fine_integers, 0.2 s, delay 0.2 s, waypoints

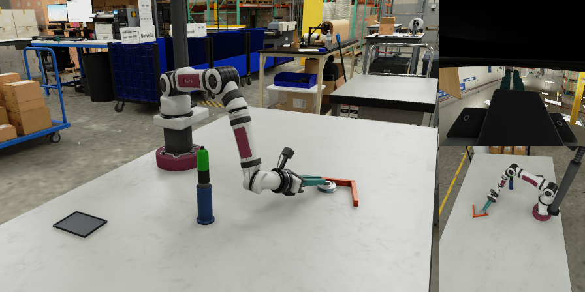R 507 19 33, 47 85 -26, -87 50 6, 6. Camera 748 -943 504, -49 80 -35, 86 51 -3
50716,1905,3263,-9162,16694,7814,605

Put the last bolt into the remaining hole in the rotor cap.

50677,1945,3032,-9230,16802,7800,0
